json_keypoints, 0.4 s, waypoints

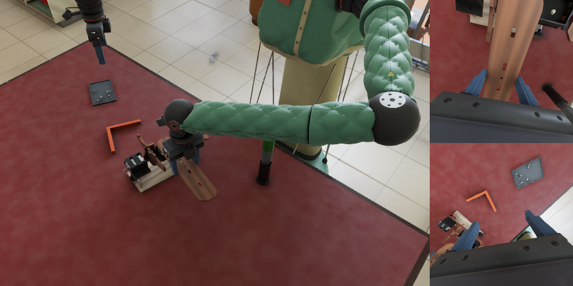R 675 -424 309, 0 0 -100, -64 -77 0, 99. L 772 50 163, 0 0 -100, -97 26 0, 62. Camera 1254 583 1057, -51 -44 -74, -65 76 0
{"right": {"points": [675.5, -424.2, 428.6, 713.5, -378.3, 308.7, 637.1, -469.3, 308.5]}, "left": {"points": [771.9, 49.4, 282.8, 732.2, 60.6, 162.9, 811.5, 39.4, 162.7]}}

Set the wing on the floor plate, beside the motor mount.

{"right": {"points": [675.3, -424.1, 428.4, 713.3, -378.3, 308.5, 636.9, -469.3, 308.3]}, "left": {"points": [777.1, -72.3, 294.7, 742.5, -63.4, 174.6, 812.0, -80.8, 174.7]}}
